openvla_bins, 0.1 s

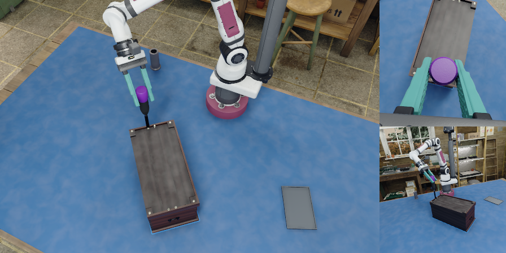R -135 -80 977, 27 91 32, -91 35 -24, 35. Camera 1068, 0 -57 -82

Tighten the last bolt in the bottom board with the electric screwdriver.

132 125 125 128 128 128 78
